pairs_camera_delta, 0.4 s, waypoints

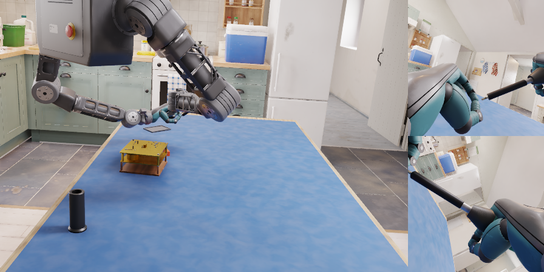R 39 -110 1746, 69 51 51, 15 -79 60, 0, tips 12 34 122, 19 38 120, 6 42 76, -10 38 73. L -99 -78 1828, 90 41 10, -27 74 -61, 0, tips 18 -40 106, 19 -50 108, 6 -44 66, -10 -42 59. Base. Camera 567, 6 -96 -28

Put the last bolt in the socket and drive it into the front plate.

R: position x=-1 y=+0 z=+0 rotation rx=+0.3 ry=+0.0 rz=+0.2 thumb thumb_x=+18 thumb_y=+36 thumb_z=-19 index index_x=+6 index_y=-24 index_z=-18 middle middle_x=+0 middle_y=+1 middle_z=-4 ring ring_x=+0 ring_y=+3 ring_z=-8 | L: position x=+0 y=+0 z=+0 thumb thumb_x=+1 thumb_y=-4 thumb_z=-2 index index_x=+0 index_y=+3 index_z=-1 middle middle_x=+0 middle_y=+0 middle_z=+0 ring ring_x=+0 ring_y=+0 ring_z=+0 | base forward=+0 left=+1 turn_left=-0.4
